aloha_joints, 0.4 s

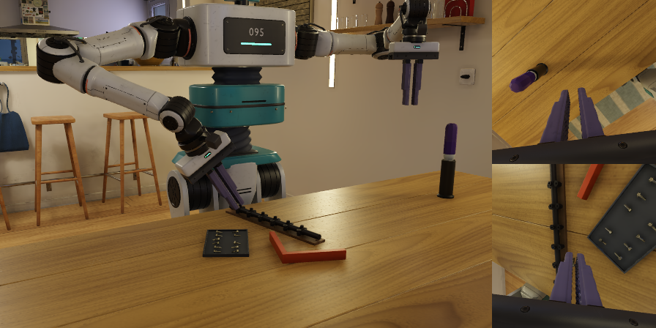R joints 59 70 -89 114 -82 47 34, 353 -187 70, -1 55 -83, -4 -83 -55, 6. L joints 76 82 -59 116 -84 106 5, 359 400 286, 0 0 -100, -50 -87 0, 15. Torso joints 399. Base. Camera 1261 -707 379, -84 51 -20, 52 86 0
[1.323, 1.432, -1.025, 2.030, -1.468, 1.851, 0.079, 0.12, 1.025, 1.220, -1.554, 1.995, -1.429, 0.824, 0.594, 0.05, 0.399, 0.000, 0.000, 0.000]

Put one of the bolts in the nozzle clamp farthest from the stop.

[1.320, 1.434, -1.027, 2.032, -1.470, 1.846, 0.079, 0.12, 1.064, 1.189, -1.605, 1.993, -1.357, 0.877, 0.856, 0.00, 0.401, 0.000, 0.000, 0.000]
